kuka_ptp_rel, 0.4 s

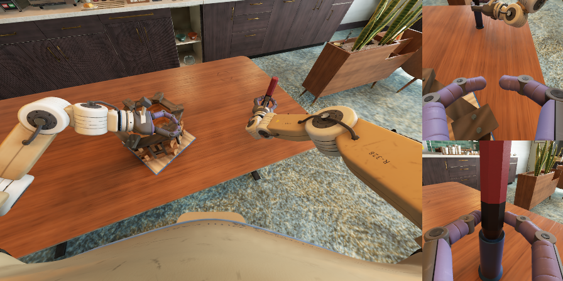R joints 72 5 -132 46 -10 -69 -122, 676 -284 126, 90 -42 -8, -42 -91 -1, 24, tips 0 -21 146, 0 20 146. L joints 37 44 -29 118 -61 -8 156, 422 113 217, 36 -79 -50, -91 -41 0, 15, tips 0 16 130, 0 -15 130. Torso joints 494. Base. Head 0 55. Camera 94 1 592, 57 0 -82, 0 -100 0

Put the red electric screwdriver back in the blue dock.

R: GRIP(57.6)
R: SET_thumb({thumb_x 0.0, thumb_y -26.0, thumb_z 1.4})
R: SET_index({index_x 0.0, index_y 29.2, index_z 2.4})
